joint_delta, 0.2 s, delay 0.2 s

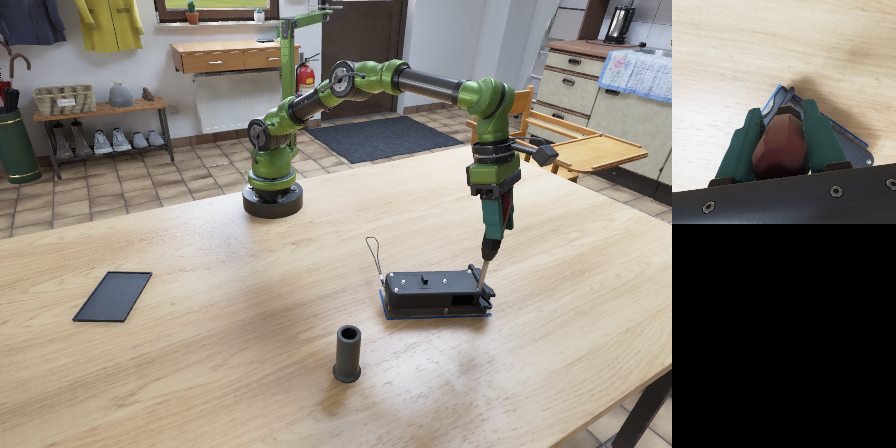R joints 22 52 -16 39 -10 86 148, 564 -290 204, 27 -13 -95, -43 -90 0, 34. Camera 453 -982 584, -22 83 -52, 96 28 3

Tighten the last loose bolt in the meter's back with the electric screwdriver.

R500501501510505487504466
